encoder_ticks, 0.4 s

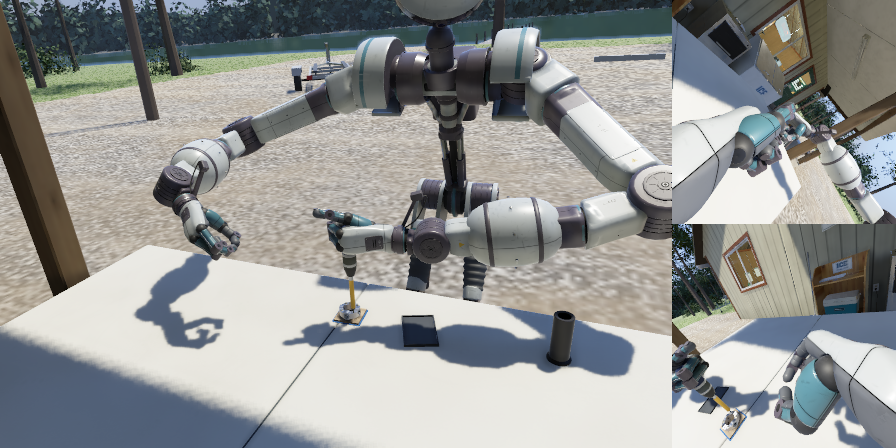R joints 45 69 -26 97 123 -55 -4, 639 -352 200, -26 72 -64, 94 34 0, 1, tips 24 43 133, 27 74 135, 8 54 92. L joints 81 42 -91 117 58 7 92, 516 -166 238, -42 -91 1, -90 42 6, 0, tips 84 -118 98, 32 -44 78, 7 -43 73. Torso joints 469. Base. Camera 1418 326 675, -81 -43 -39, -43 90 -8
2560,2835,1748,3155,3444,1422,1997,1,24,43,133,27,74,135,8,54,92,2973,2521,1015,3379,2712,2129,3098,0,84,-118,98,32,-44,78,7,-43,73,469,0,0,2048

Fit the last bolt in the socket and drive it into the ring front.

2559,2835,1748,3155,3444,1422,1997,1,24,43,133,27,74,135,8,54,92,2964,2519,1025,3382,2712,2120,3091,0,83,-118,99,32,-49,74,7,-48,69,469,0,0,2048
